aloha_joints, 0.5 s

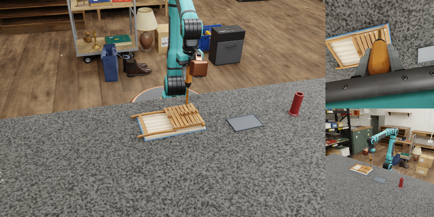R joints 28 -15 115 0 79 -12, 449 -202 190, 0 0 -100, 27 96 0, 31. Base. Camera 1378 -928 855, -69 43 -58, 53 85 0
[0.482, -0.267, 2.013, 0.004, 1.386, -0.207, 0.28, 0.000, 0.000, 0.000]

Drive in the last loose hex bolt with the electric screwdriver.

[0.485, -0.266, 2.020, 0.006, 1.379, -0.210, 0.00, 0.000, 0.000, 0.000]
